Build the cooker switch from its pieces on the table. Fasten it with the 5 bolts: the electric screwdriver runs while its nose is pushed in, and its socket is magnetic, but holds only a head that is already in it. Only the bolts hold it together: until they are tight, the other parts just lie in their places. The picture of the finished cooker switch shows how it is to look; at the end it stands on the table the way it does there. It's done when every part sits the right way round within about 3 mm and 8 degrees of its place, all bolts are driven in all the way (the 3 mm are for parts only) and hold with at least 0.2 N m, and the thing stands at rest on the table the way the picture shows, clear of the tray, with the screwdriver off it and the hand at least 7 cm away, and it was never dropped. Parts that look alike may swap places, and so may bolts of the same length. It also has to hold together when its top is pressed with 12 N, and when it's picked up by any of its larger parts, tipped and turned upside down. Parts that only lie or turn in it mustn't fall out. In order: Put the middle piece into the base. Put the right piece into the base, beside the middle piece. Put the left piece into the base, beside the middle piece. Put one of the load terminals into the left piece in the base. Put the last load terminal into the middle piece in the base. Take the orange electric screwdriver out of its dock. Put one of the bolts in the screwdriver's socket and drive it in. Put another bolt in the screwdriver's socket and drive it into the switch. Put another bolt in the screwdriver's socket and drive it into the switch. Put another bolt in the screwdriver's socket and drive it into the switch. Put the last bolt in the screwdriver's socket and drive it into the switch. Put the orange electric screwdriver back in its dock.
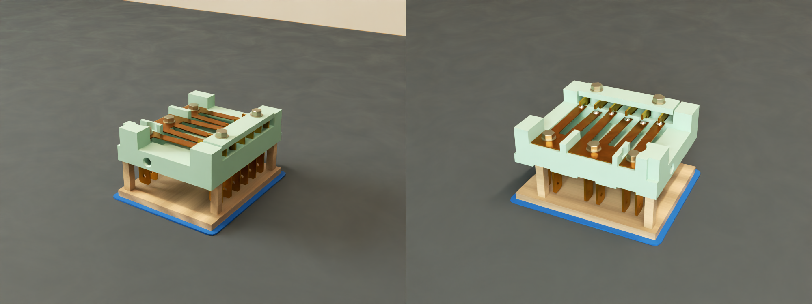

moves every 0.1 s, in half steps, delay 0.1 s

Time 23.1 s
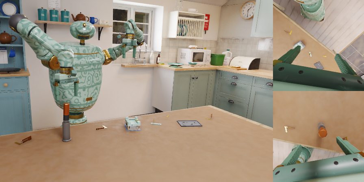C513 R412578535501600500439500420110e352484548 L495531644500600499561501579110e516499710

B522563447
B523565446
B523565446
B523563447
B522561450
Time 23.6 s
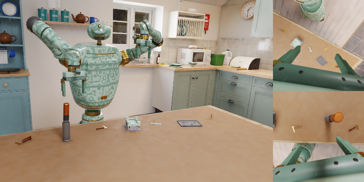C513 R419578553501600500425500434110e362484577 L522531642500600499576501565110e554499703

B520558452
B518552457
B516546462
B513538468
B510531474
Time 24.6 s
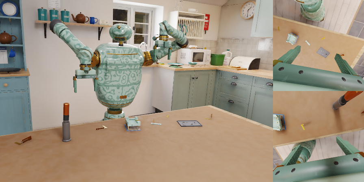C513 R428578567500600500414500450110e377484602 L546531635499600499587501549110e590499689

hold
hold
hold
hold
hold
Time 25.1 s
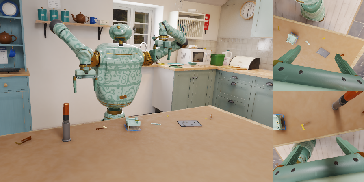C513 R428578567501600500414500450110e377484602 L546531636500600499587501549110e590499689

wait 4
E501499
E517492
E545477
E575462
E593453
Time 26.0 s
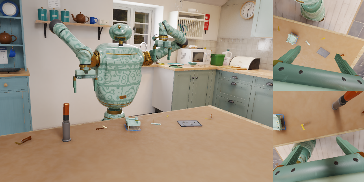C513 R428578567501600500414500450110e377484602 L546531636500600499587501549110e590499689

E590455
E565467
hold
hold
hold
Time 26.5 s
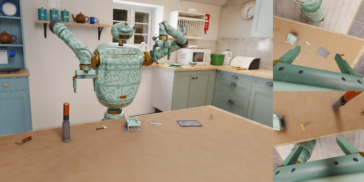C513 R428578567501600500414500450110e377484602 L546531636500600499587501549110e590499689

hold
hold
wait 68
L500500500499498502500
L499502497498496504500
L499504493498492506500
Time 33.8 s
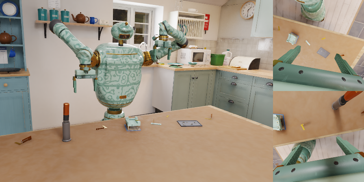C513 R428578567501600500414500450110e377484602 L546531635498600499586502551110e590500689

L499506491498488506500e503504503
L498508490496486509500
L497508488495484511500e505508509
L496508483496480514500
L495508481495476517500e508510508
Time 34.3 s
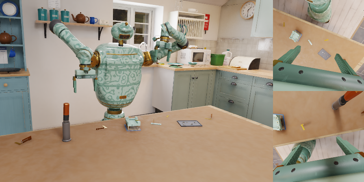C513 R428578567501600500414500450110e377485602 L546534632490599495577511562110e591502690

L494510478493472521500
L493510475494468524500e510516513
L492512473495464526500e507516514
L492508468496460529500e509518515
L492504468498458534500e512520514
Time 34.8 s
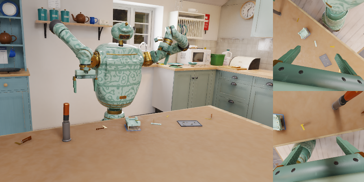C513 R428578567500600500414500450110e376485602 L543537624471594484550529582110e594506693

L491502466499454539500e513522516
L492500462501448544500e512524518
L497498457503444549500
L501492452506442553500e512528523
L508486451508438558500
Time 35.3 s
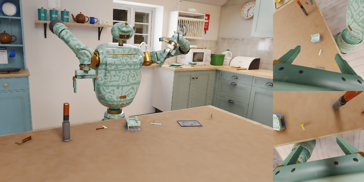C513 R428578567501600500414500450110e377484602 L542536612444575463484533593110e597513697

L515480450510434563500e511526526
Re500500500 L527480448514434569500
L539478445515432576500e507528529
L554480445517430581500
L572472448518428586500
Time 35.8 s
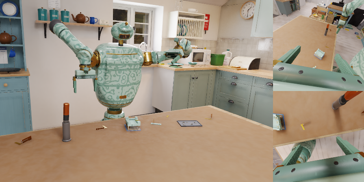C513 R428578567501600500414500450110e377484602 L550531599437543436426492567110e599520703

L590480454520428591500
L607486459517430597500e503524534
L623494466516430605500
L639502479515430611500
L652514491512430618500
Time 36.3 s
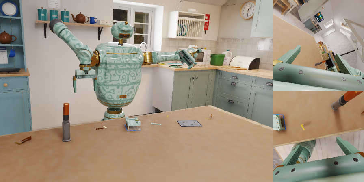C513 R428578567501600500414500450110e377484601 L584528588471507404456410507110e600527712

L656524506510434628500
L653536518508438638500
L631540524503448640500
L602538522496460636500
L577532518492468629500
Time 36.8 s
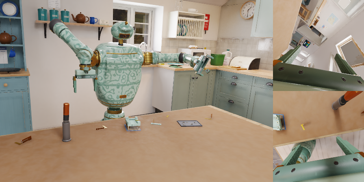C513 R428578567501600500414500450110e377484601 L617536592513503401564423505110e599533718

L559526514489476628500
L545522513484480624500
L539520510483480621500
L535518511482480618500
L535518511481478616500
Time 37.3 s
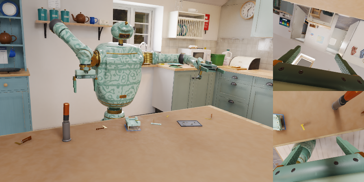C513 R428578567501600500414500450110e377484601 L632544595524513404587541527110e599533718

L537524511481476616500e501510498
L538530512485474611500
L543548516495468609500
L543568523509464602500e502508486
L535586530524464586500
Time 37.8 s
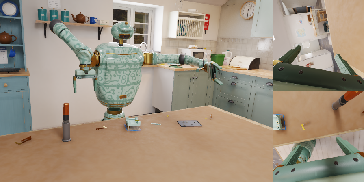C513 R428578567500600500414500450110e377484602 L641556599529533410510592537110e599535716

L524586536533470564500
L515580541539476547500e503508477
L509572545541480535500
L505564550541482531500
L501554553539484525500e503506482
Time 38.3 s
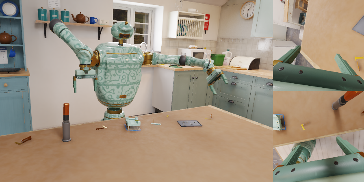C513 R428578567501600500414500450110e377484601 L645577611523573435460568562110e600536711

L499548554538486523500
L496542555536486522500
L494532554533488519500e501506483
L493528551532490516500
L492526549530490515500
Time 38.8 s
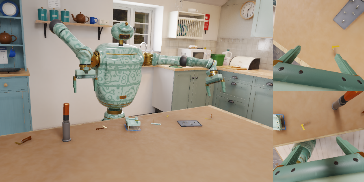C513 R428578567501600500414500450110e377484602 L644588627512594467440533573110e600538707

L494520545527492514500e500506485
L494514543526492511500
L493512541524494510500
L496508535520494509500e500506489
L496506531519496506500
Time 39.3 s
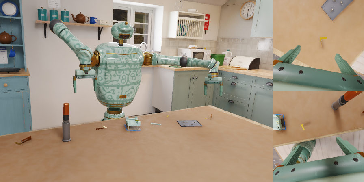C513 R428578567501600500414500450110e377484602 L642592637504599489433511573110e600539704

L494506528517496505500
L497502523513498506500
L497502518509498504500e501506494
L498500514508498501500
L500500511506498501500
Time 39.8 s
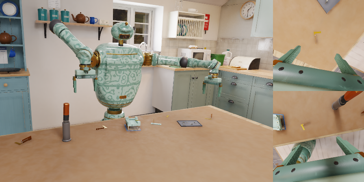C513 R428578567501600500414500450110e377484602 L642593642501600498431502572110e600540702

L499500506504500502500
hold
hold
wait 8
R498498499
R494496499501502498500
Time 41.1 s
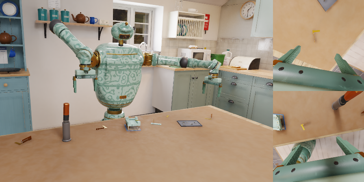C513 R427578567500600500414500450110e377484602 L642593643500600500431500572110e600540702

R488494497500506496500
R483494495501508494500e463522510
R476494494502510490500
R475494493503510488500e445542518
R476498496504510485500e440554518
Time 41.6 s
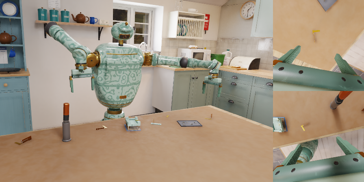C513 R423576566508600501410508456110e366491606 L642593643500600500431500572110e600540702

R479502498507510483500e439566515
R487508501508508482500e443578511
R496514505511502481500e448590504
R510518507512498477500e459602493
R527522509512492477500e473610482
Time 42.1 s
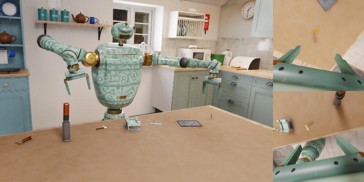C513 R421579566527596509412529462110e352514608 L642593643500600500431500572110e600540702

R542522509511484479500e492612468
R559520510511476481500
R575514513508468482500
R585508515506462485500e550594434
R592498513500458489500e569572425
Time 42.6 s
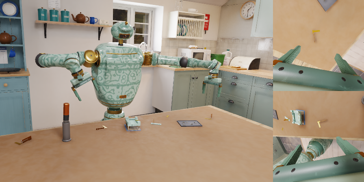C513 R440584569539588527433548443110e356542595 L642593643500600500431500572110e600540702

R597488513494452493500e581548422
R596480515488450497500e594528423
R591472515484450502500e600506430
R582470516480452507500
R574468514475456509500e599472447
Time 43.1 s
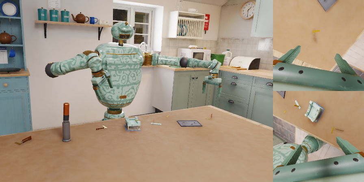C513 R465578573523592530466537413110e382548575 L642593643500600500431500572110e600540702

R567466511472458510500
R557464509473462512500e587452465
R549466508473466512500
R539468506473472512500
R533470503476478509500e556452491
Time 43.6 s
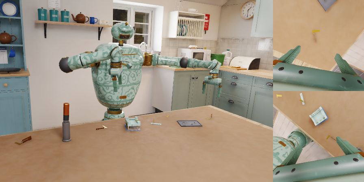C513 R478570575506599512492513401110e405536567 L642593643500600500431500572110e600540702

R525476502482484507500
R517482501484488506500
R508488501489492504500
R503494503
R499498502500498500500
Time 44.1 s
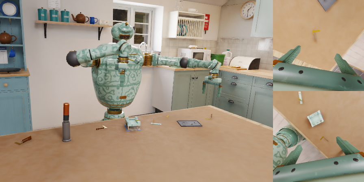C513 R482566575500600501502501400110e412529566 L642593643500600500431500572110e601540702

R500500500
R500500500500500500500
hold
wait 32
R503500503501502498500 L499502502500498500500
R521502511501506492500 L502516501498494499500
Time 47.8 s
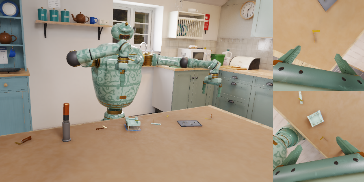C513 R482566575500600501502501400110e413529566 L642593643500600500431500572110e601540702

R543508523502512486500 L506536502497490497460
R565518537506520476500 L512556503498484495460
R582524548509524469500 L515570500497478497460
R590522549512526468500e540556502 L514576502495476496460
R591516548514526467460 L514574504496478494463
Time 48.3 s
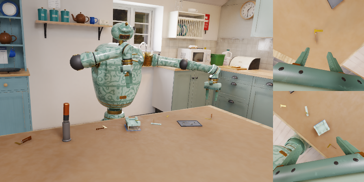C513 R498570584520598504487507401110e421538566 L644607643502600498421503562036e600546701

R589514547514526467460 L510560502495484496500
R589518547515526465460 L507546499497488497500
R589520547517524466500e539572517 L505524498
R588520549519524467500
R586518548520524467460 L500498500498500499500
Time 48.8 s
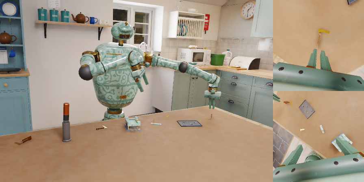C513 R522575596548587510469528409075e433554570 L647619643506600497415506552013e599550700

R583516544520522467460
R567512535518516473460
R548510525512510481484
R523506512507506490500
R507502505
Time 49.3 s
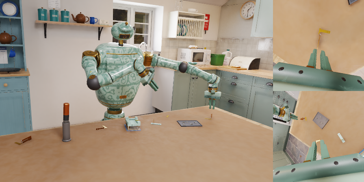C513 R540579606567573514464548420013e440566576 L647619643506600496415507552013e599550700

hold
hold
hold
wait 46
L500502500
L503510499500498500500
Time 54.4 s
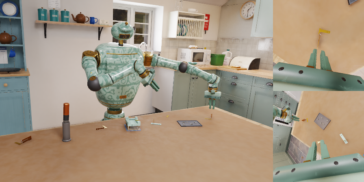C513 R540579606568572513464549420013e440567576 L647620643506600496415507552013e599550700

L504520495500496500500
L505528493500494500500
L505532493501494498500
L504534495501496498500
L503530497
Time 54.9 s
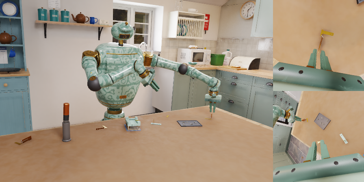C513 R540579606568572513464549420013e440566576 L648627641506600497413507548013e598554694

L503524499
L503516499
L501510503
L499504502
hold
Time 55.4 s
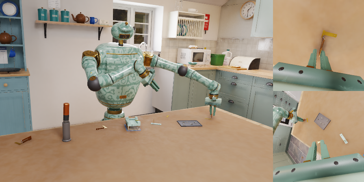C513 R540579606568572513464549420013e440566576 L649632641506600497413507548013e597556692

hold
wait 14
L500500500500500500487
hold
hold
L497498501
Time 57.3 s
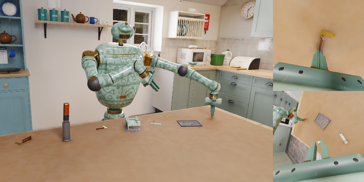C513 R540579606568572513464549420013e440567576 L649632641506600497413507548000e597556692

hold
hold
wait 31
R500500500 L500498500
R501512494507496505500 L500492500
R501530487516492513500 L500484500
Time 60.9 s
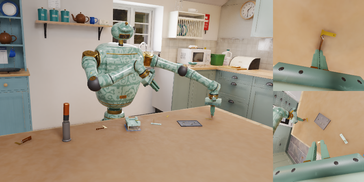C513 R541581605566573517464551421013e440567576 L649631641506600497413507548000e597556692

R504550480525490524500e514508508 L499470502
R509564478529488528500 L497456501
R514562488524490521500 L489440495497506503500
R514550502514494513500 L479432489494512504500
R512536507507496505500 L459432480491524505500
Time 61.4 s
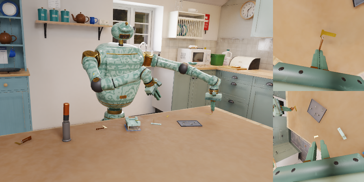C513 R544596602550578538461559429013e446569579 L645616639505600493416508553000e599550698

R509524508 L441444470486536507500
R504512506 L425464461481546509500
R501502503 L412480456476554509500
L406486455473558506500
L402486454470558504500
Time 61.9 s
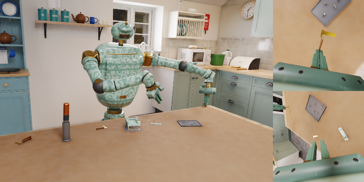C513 R545598603550578538461559429013e447571581 L626609630494597477444516581000e600548707

L401484451469556502500
L401482451468554499500
L399482452465554496500
L398484454461554494500
L402484454462552492500e498508506
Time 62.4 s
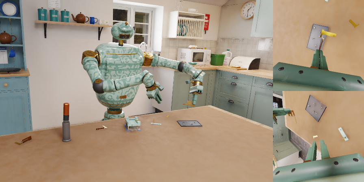C513 R545598603550578538461559429013e447571581 L598605616477585453494547588000e599551712

L403482452461550490500
L402482454458548486500
L402484456456546486500
L402484456455544483500
L403486456455540483500
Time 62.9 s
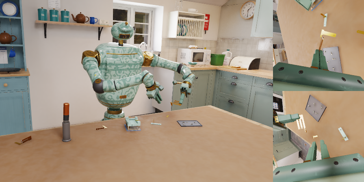C513 R545598603550578538461559429013e447571581 L575601604466570437532571562000e598556711

L420486463461532483500
L442490473471522487500
L469494487483512493500
L489498495
L498498499
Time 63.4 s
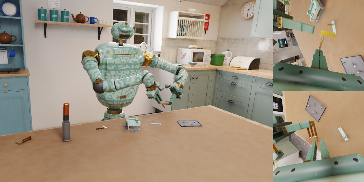C513 R545598603550578538461559429013e447571581 L562599598460559430549579538000e596561708

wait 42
R501500503
R504504506502502501500
R508510508503502503500
R511516509503502503500
R512516512502502501500
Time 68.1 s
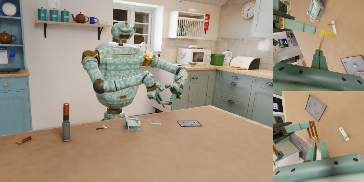C513 R547600604549578539459560431013e449571582 L562599598460559430549579538000e596561708

R511516509
R508512506
hold
R502500501
hold
